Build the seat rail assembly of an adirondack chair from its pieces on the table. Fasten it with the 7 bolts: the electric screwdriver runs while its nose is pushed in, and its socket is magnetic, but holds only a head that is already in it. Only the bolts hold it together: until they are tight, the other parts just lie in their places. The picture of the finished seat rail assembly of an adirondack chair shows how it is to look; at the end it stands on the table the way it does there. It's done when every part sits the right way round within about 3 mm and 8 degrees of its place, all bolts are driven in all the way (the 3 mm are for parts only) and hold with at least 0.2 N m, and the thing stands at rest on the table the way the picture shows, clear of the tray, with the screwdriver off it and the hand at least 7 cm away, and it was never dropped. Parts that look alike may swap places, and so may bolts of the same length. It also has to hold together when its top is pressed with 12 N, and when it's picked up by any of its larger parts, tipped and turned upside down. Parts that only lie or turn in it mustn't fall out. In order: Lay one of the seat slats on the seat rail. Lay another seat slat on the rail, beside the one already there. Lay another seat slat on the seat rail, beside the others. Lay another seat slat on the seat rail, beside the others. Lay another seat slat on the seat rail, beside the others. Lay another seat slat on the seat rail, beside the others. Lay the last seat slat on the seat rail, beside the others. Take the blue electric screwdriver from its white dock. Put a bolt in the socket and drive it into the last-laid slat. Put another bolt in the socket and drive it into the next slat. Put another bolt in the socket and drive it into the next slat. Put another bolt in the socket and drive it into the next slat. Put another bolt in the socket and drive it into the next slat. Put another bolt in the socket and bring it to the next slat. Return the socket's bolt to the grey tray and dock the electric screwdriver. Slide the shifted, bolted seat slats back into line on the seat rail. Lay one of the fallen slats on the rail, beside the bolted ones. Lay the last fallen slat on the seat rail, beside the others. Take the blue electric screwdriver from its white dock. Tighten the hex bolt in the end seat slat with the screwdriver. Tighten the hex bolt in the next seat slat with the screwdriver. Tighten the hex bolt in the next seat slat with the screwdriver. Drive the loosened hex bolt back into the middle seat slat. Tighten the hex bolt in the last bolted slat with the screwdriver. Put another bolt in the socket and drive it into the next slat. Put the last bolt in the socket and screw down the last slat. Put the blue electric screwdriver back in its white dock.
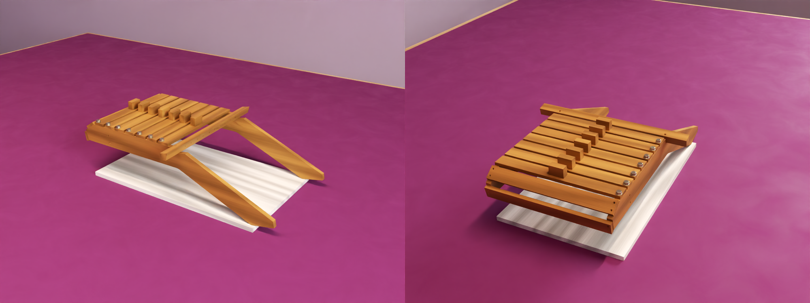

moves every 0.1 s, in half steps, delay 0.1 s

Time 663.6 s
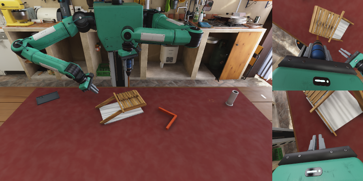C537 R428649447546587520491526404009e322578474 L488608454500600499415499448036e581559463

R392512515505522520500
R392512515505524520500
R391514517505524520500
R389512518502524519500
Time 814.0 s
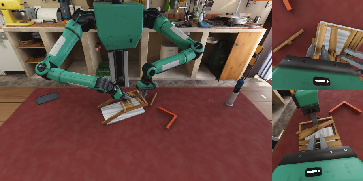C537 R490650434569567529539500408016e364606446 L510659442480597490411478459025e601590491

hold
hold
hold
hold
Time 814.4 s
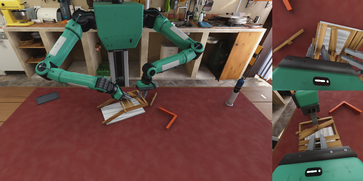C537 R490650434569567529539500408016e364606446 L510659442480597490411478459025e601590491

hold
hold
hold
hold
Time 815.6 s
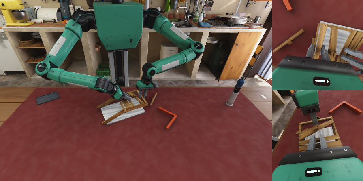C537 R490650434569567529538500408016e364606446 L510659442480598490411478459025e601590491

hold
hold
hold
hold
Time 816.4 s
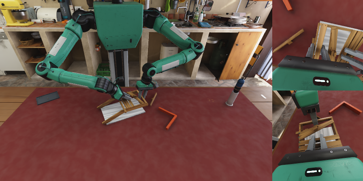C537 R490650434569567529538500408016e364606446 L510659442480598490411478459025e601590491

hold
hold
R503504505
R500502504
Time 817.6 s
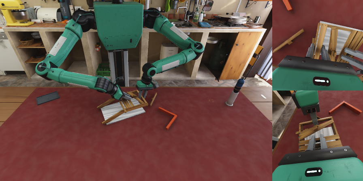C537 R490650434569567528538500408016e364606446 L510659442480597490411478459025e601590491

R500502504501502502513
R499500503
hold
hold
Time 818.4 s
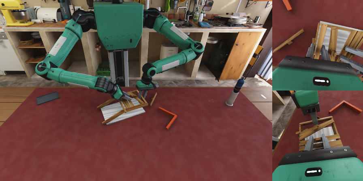C537 R490650434569567528537500407029e364606446 L510659442480597490411478459025e601590491

hold
hold
hold
hold
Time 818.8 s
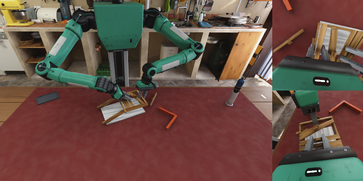C537 R490650434569567528537500407029e364606446 L510659442480597490411478459025e601590491

hold
hold
L498498501500500500504
R500496500 L499500503
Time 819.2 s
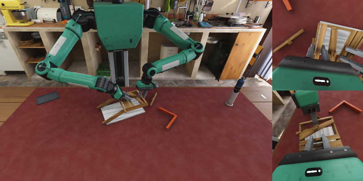C537 R490650434569567528537500407029e364606446 L510659442480597490411478459025e601590491

R500490500 L502500504500500500505
R501482502 L504500503
R502480504497496504504 L504500503500500500504
R507482505492488511500 L504500505
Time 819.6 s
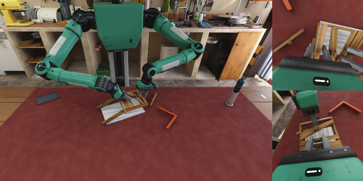C537 R490648434568567528538501407029e364605445 L510659443480597490411478459038e601590492

R514488506486478518500 L506500504500500500505
R520498506482472522500 L506500504
R521504507483468524500 L504502505500498500504
R520504508485466525500 L504502505
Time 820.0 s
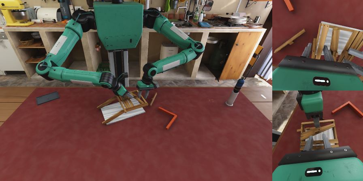C537 R494647435554579531553497415033e375601437 L511659443480597490411478459047e602590493

R515502508488470521500 L504500505500500500505
R508502507491480513503 L504498505
R503500505495490507500 L503498505500500500504
R499500503498496505500 L502500504
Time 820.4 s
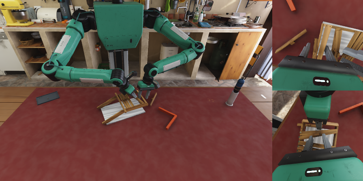C537 R496648436537587533568499427036e384598432 L512660444480597490412478459056e603590494

R501498502499496503495 L504500503500500500504
R504498503499496503500 L505500502
L505498502
L504500503
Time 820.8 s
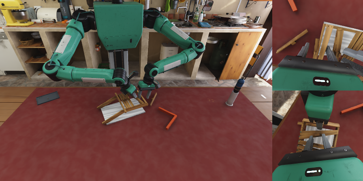C537 R497647436534588533570500429031e386597431 L513660444480597490412478459060e604590495

hold
hold
L499498503
hold
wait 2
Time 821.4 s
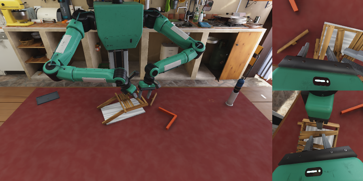C537 R497648436534588533570500428031e386597431 L513660444480597490412478459060e604590495

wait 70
R499502503
R497506504500502500500
R497510504500504500500
R497512504
R497510504500502500500
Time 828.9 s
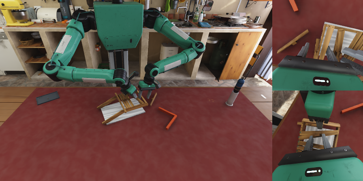C537 R497649437534588533569500427031e386598432 L513660444480597490412478459060e604590495

R498508501
R498504501
R499504503
hold
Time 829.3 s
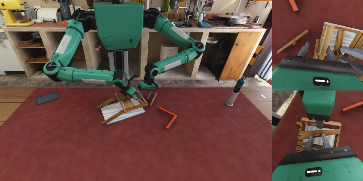C537 R497651437535588532568500427031e386599432 L513660444480597490412478459060e604590495

hold
hold
hold
hold
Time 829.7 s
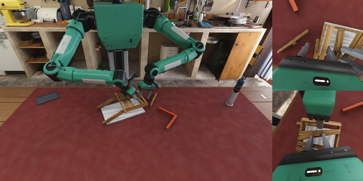C537 R496651437535588533568500427031e385599432 L513660444480597490412478459060e604590495

hold
hold
hold
R499502503500500500468
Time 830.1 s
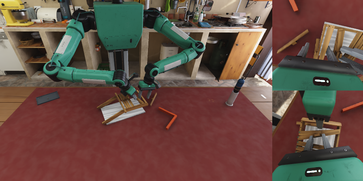C537 R496651437535588532568500427031e385599432 L513660444480597490412478459060e604590495

hold
hold
R499500503
hold
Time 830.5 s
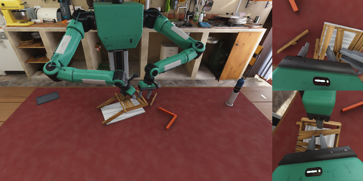C537 R496651437535588532568500427016e385599432 L513660444480597490412478459060e604590495

hold
hold
hold
hold
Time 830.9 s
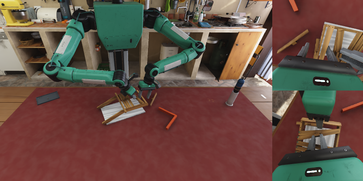C537 R496651437535588533568500427016e385599432 L513660444480597490412478459060e604590495

hold
hold
hold
hold
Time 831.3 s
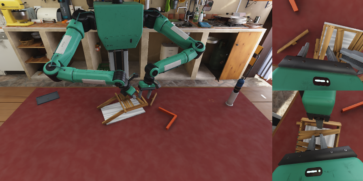C537 R496651437535588533568500427016e385599432 L513660444480597490412478459060e604590495

hold
R498500501498502501500
hold
R497500499498504501500
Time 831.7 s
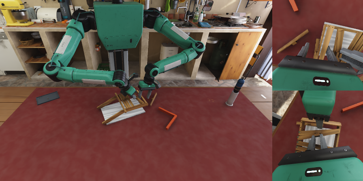C537 R496651437535588532568500426016e385599432 L513660444480597490412478459060e604590495

R497502499498506501500
R497502499
hold
hold
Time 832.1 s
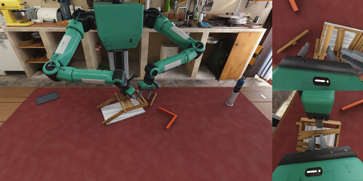C537 R496651436536588531566500425016e385599433 L513660444480597490412478459060e604590495

hold
hold
hold
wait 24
R498500501500502500500
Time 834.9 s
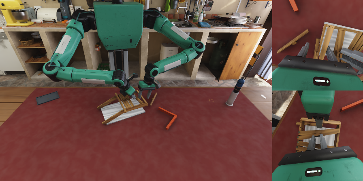C537 R496651436536588531566500425016e384599433 L513660444480597490412478459060e604590495

R496502502500504500500
R496502500
R494502501498506501500
hold
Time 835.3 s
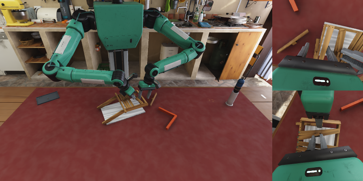C537 R496651436537588530564500423016e383599433 L513660444480597490412478459060e604590495

hold
hold
hold
hold
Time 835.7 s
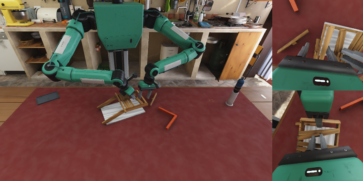C537 R496651436537588530563500423016e383599433 L514660444480597490412478459060e604590495

hold
hold
hold
hold
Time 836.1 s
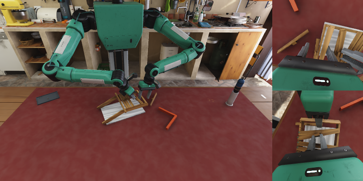C537 R496651436537588530563500423016e383599433 L514660444480597490412478459060e604590495

hold
hold
hold
hold
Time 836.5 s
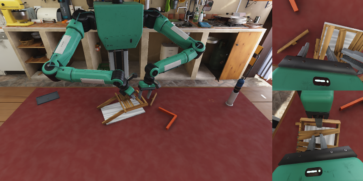C537 R496651436537588530563500423016e383599433 L513660444480597490412478459060e604590495

hold
hold
hold
hold
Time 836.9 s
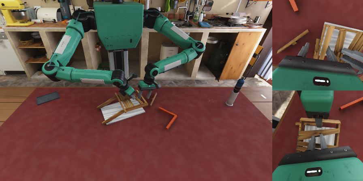C537 R496651436537588530563500423016e383599433 L513660444480597490412478459060e604590495

hold
hold
hold
hold
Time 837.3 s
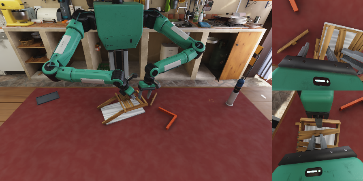C537 R496651436537588530563500423016e383599433 L513660444480597490412478459060e604590495

hold
hold
hold
hold
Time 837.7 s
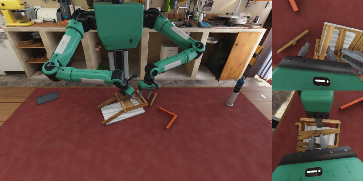C537 R496651436537588530563500423016e383599433 L513660444480597490412478459060e604590495

hold
hold
hold
hold
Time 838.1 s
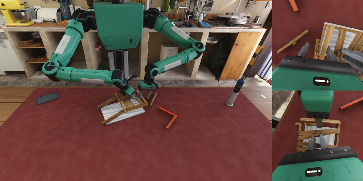C537 R496651436537588530563500423016e383599433 L513660444480597490412478459060e604590495

hold
hold
hold
R496502500501504502500
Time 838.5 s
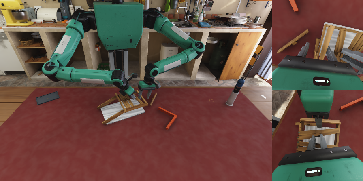C537 R496651436537588530563500423016e383599433 L513660444480597490412478459060e604590495

R495502498
R492500497500506500500
R492500497498506501500
hold
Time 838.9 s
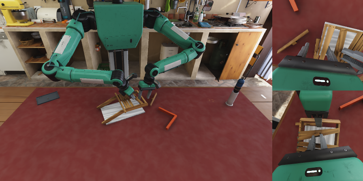C537 R495651436538588529561500421016e382599433 L513660444480597490412477459060e604590495

hold
hold
hold
hold
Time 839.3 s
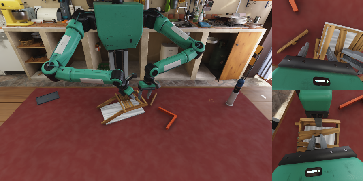C537 R495651436538588529561500421016e382599433 L513660444480597490412477459060e604590495

hold
hold
hold
hold
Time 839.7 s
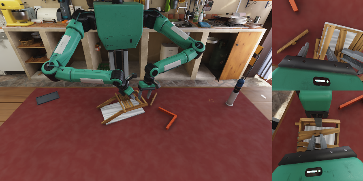C537 R495651436538588529561500421016e382599433 L513660444480597490412477459060e604590495

hold
hold
hold
hold
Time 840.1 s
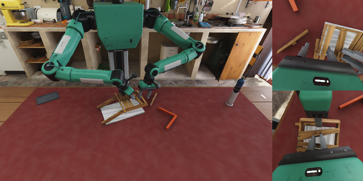C537 R495651436538588529561500421016e382599433 L513660444480597490412477459060e604590495

hold
hold
hold
hold
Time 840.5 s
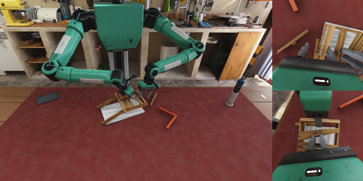C537 R495651436538588529561500421016e382599433 L513660444480597490412477459060e604590495

hold
hold
hold
hold
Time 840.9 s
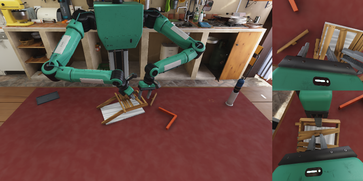C537 R495651436538588529561500421016e382599433 L513660444480597490412477459060e604590495

hold
hold
hold
hold
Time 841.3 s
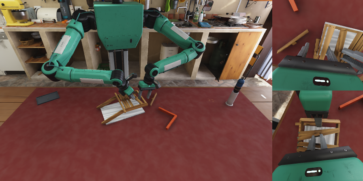C537 R495651436538588529561500421016e382599433 L513660444480597490412477459060e604590495

hold
hold
hold
hold
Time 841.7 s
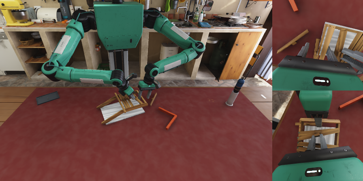C537 R495651436538588529561500421016e382599433 L513660444480597490412477459060e604590495

hold
hold
hold
hold
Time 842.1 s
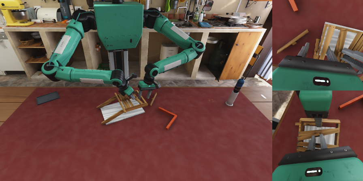C537 R495651436538588529561500421016e382599433 L513660444480597490412477459060e604590495

hold
hold
hold
hold
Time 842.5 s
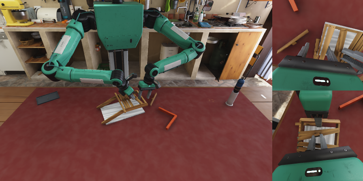C537 R495651436538588529561500421016e382599433 L513660444480597490412477459060e604590495

hold
hold
hold
hold
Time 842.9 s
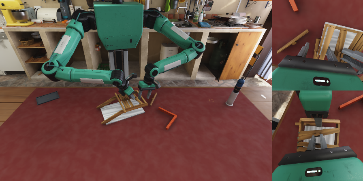C537 R495651436538588529561500421016e382599433 L513660444480597490412477459060e604590495

hold
hold
hold
hold
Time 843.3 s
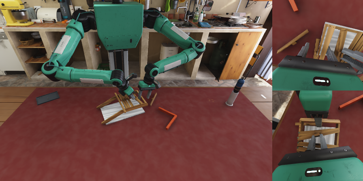C537 R495651436538588529561500421016e382599433 L513660444480597490412477459060e604590495

hold
hold
hold
hold
